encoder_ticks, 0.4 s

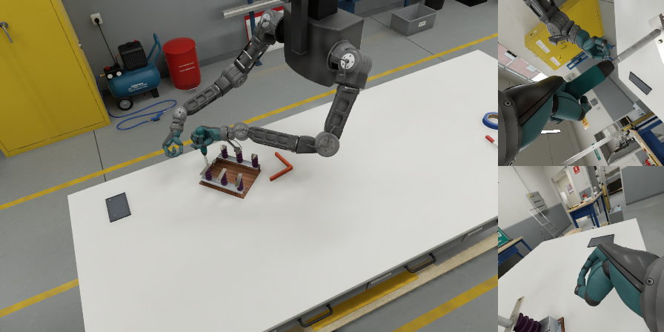R joints 30 21 -18 57 83 -42 1, 687 -194 122, 9 83 -55, 99 -12 -2, 0, tips 18 39 106, 19 51 108, 6 43 70, -10 40 62. L joints 34 16 -52 91 -16 -20 -39, 666 -42 293, 100 3 -4, -3 100 4, 0, tips 36 -63 103, 20 -36 69, 5 -35 69, -9 -32 63. Torso joints 427. Base. Camera 1086 1089 1340, -37 -60 -71, -80 59 -8
2388,2284,1846,2700,2996,1571,2058,0,18,39,106,19,51,108,6,43,70,-10,40,62,2432,2232,1454,3078,1867,1821,1602,0,36,-63,103,20,-36,69,5,-35,69,-9,-32,63,427,0,0,2048

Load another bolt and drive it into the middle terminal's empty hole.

2389,2283,1847,2698,2997,1571,2057,0,18,40,105,19,49,107,6,44,70,-10,40,62,2439,2235,1450,3082,1876,1816,1602,0,35,-65,102,21,-44,57,6,-47,60,-10,-41,54,427,0,0,2048
